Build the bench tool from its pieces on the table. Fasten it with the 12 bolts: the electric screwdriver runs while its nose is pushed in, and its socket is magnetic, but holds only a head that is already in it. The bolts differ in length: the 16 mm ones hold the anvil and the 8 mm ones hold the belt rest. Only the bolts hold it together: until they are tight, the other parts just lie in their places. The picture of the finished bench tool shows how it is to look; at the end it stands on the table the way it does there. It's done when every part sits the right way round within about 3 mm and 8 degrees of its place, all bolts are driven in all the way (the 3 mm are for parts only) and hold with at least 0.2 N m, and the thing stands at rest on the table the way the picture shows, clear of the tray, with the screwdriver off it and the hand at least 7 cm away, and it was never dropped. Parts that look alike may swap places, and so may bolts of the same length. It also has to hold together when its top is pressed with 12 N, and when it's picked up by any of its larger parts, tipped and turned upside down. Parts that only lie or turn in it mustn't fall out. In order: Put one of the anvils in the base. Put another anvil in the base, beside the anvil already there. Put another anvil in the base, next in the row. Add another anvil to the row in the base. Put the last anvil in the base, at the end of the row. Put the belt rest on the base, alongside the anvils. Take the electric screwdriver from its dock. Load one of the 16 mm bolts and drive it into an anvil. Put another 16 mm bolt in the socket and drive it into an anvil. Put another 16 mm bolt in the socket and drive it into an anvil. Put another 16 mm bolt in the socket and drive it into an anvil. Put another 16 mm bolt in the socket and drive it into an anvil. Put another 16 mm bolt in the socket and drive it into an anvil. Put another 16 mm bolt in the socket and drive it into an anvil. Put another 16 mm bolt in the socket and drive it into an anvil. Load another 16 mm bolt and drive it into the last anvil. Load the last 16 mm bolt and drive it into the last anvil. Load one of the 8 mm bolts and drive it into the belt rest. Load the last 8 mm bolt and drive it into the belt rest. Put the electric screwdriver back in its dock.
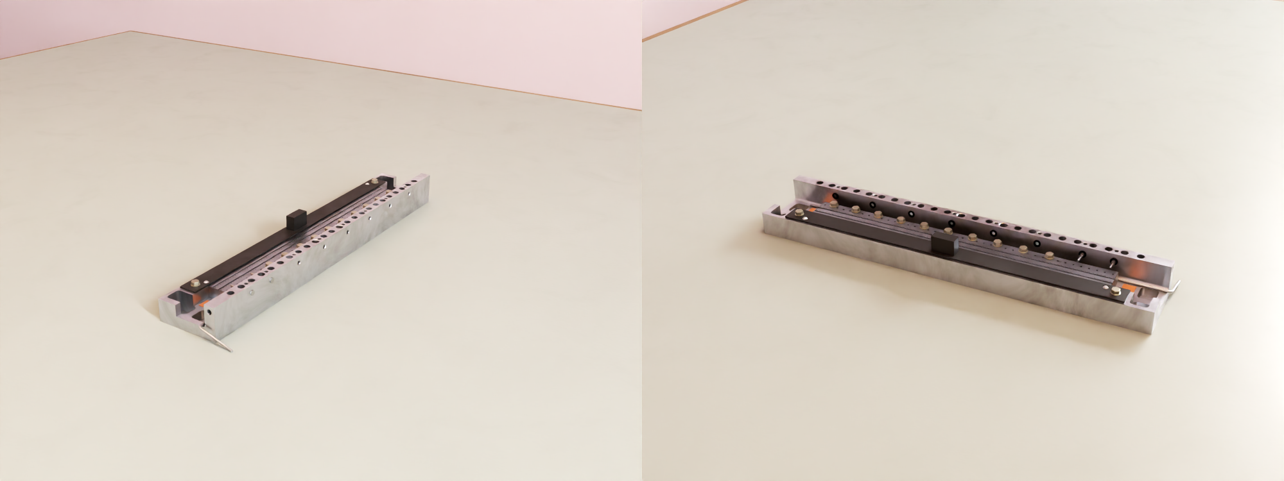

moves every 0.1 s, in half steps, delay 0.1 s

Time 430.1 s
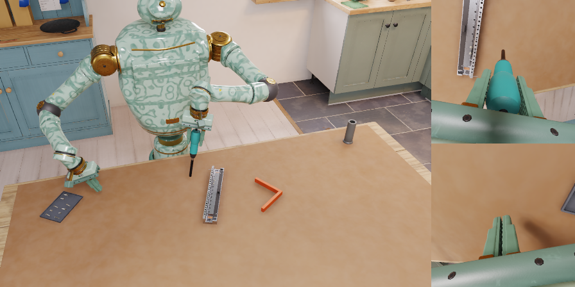C537 R382767534540591511408539506002e326708591 L475722548483598495402483510037e549683583

R564494515540562482500e516520500 L412490504493500525500e459538489
R566498515544560483500 L410490503493500525500
R564500515546558483500 L408488503493500525500
R562498516547554486500 L411486501494500523500
R562496516552554485500 L419490501494498521500
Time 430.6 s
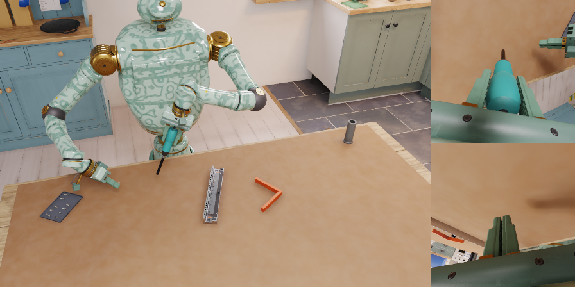C537 R400766538561578516436536568002e330713591 L450719549461592490408463512037e537692579

R563496519554552485500 L440504499494498515500e462538502
R557496517551544489500 L462514496496500509500
R543496511539532492500 L478516496
R527496507526520495500e511512505 L490512497
R512496503511510497500
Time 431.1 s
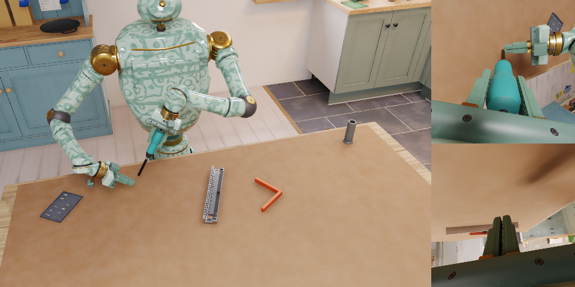C537 R414766542575563520472503596002e334717591 L438721548453587487412455513037e528699579

R501498502502504499500 L499500502
R499500502
hold
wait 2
L502498501499500502500
hold
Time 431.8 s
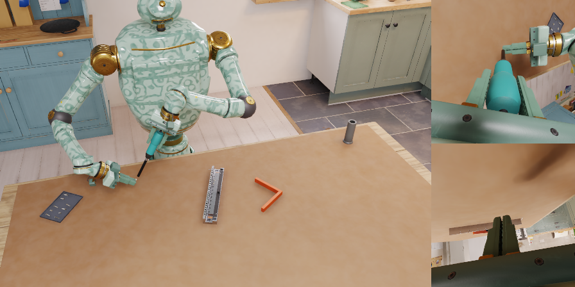C537 R415765542577561519475501597002e335718592 L438722548453587487412455513037e527700579

hold
L499496502
hold
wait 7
L498502501
L493510504
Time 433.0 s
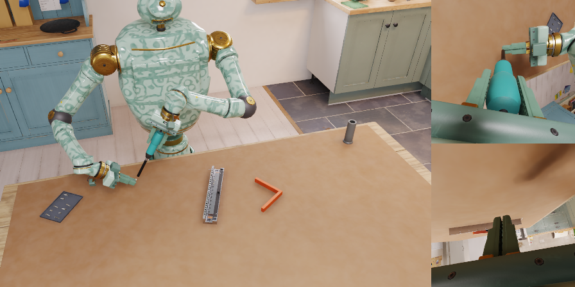C537 R415765542577561519475501597002e335718592 L438722548453587487412454513037e528700579

L491514504
L491512504
L491510502
R500498500 L494506500
L496504499
